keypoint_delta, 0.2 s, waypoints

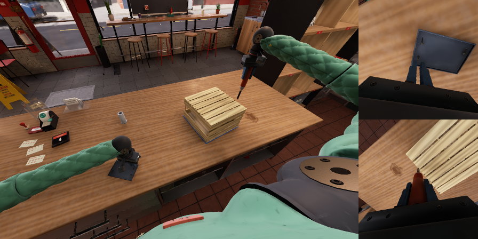R 409 387 725, 0 100 -1, -100 0 -4, 30. L -270 727 329, 0 100 0, -98 0 20, 9. Base. Head -21 46. Camera 1523, 0 72 69, 100 0 0

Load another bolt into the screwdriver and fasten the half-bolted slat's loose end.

R500499499491499501509500501 L499501500496499501505499499 B500500500
